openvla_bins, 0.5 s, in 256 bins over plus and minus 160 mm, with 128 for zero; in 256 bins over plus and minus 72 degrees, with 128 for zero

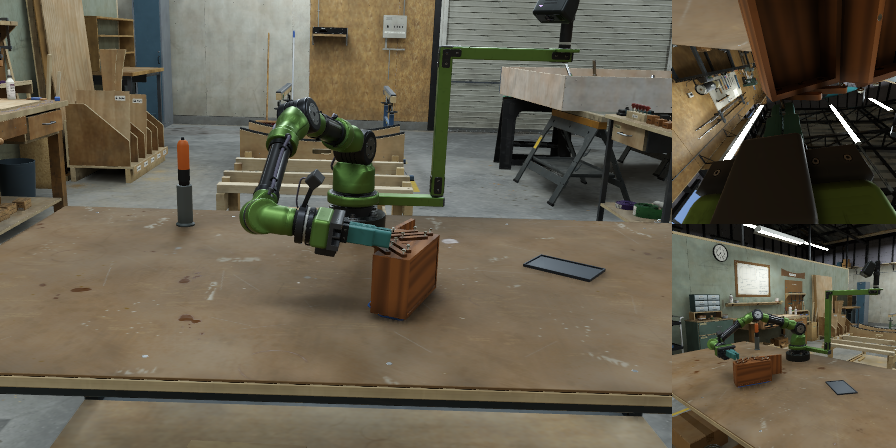R 82 24 1178, 99 17 -4, 8 -26 96, 6. Camera 473, 3 -96 -26

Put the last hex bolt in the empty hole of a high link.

128 130 129 128 128 128 0
